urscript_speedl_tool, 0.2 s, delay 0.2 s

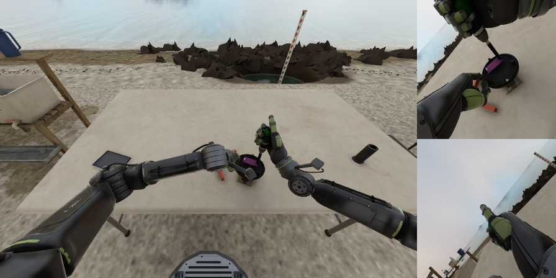R 149 349 380, -93 -20 32, 36 -22 91, 0, tips 67 95 80, 22 48 83, 6 36 71, -11 34 70, -28 43 74. L 82 518 331, 0 100 0, -50 0 -87, 0, tips 32 -77 94, 29 -110 121, 6 -40 64, -10 -38 59, -22 -38 55. Base. Head 0 45. Camera 591, 0 71 71, 100 0 0

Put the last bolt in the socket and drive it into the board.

speedl(in_tool([0.000, 0.000, 0.000, 0.00, 0.00, 0.00]), a=5) # right
rq_move(255) # right
set_thumb([0.000, 0.000, 0.000]) # right
set_index([0.000, 0.000, 0.000]) # right
set_middle([0.000, 0.000, 0.000]) # right
set_ring([0.000, 0.000, 0.000]) # right
set_little([0.000, 0.000, 0.000]) # right
speedl(in_tool([0.000, 0.000, 0.000, 0.00, 0.00, 0.00]), a=5) # left
rq_move(254) # left
set_thumb([0.000, 0.000, 0.000]) # left
set_index([0.000, 0.000, 0.000]) # left
set_middle([0.000, 0.000, 0.000]) # left
set_ring([0.000, 0.000, 0.000]) # left
set_little([0.000, 0.000, 0.000]) # left
set_base([0.000, 0.000, 0.00])
set_head([0.00, 0.00])
